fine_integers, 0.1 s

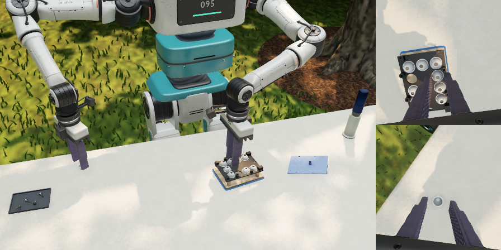R 255 -490 36, 0 0 -100, 92 40 0, 44. L 435 -17 52, 0 0 -100, -100 -3 0, 27. Base. Camera 1190 -456 831, -75 28 -60, 35 94 0
25506,-49036,3552,-17190,-26267,-59,4424,43476,-1746,5167,22531,-21893,82,2686,0,0,0

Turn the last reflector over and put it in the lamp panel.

25502,-49039,3548,-17186,-26270,-61,4424,43637,-1728,6791,22399,-21765,282,2686,-1,2,0
